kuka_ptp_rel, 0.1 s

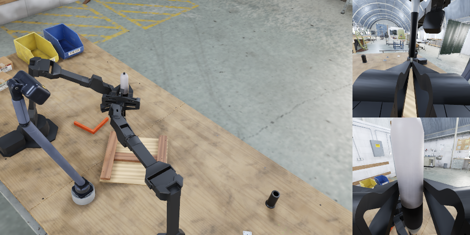R joints 79 7 78 -83 41 -98, 292 47 441, 78 63 -1, 63 -78 0, 32. L joints 38 10 107 98 74 62, 285 47 272, -35 -94 -1, -94 35 0, 1. Camera -453 -778 1339, 59 43 -69, 66 -74 10

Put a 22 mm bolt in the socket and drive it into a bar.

R: PTP_REL {A1 -0.60, A2 -0.63, A3 0.86, A4 0.16, A5 -2.12, A6 -0.01}
R: GRIP(22.2)
L: PTP_REL {A1 -0.23, A2 0.97, A3 -1.41, A4 -0.97, A5 1.57, A6 0.78}
L: GRIP(0.0)
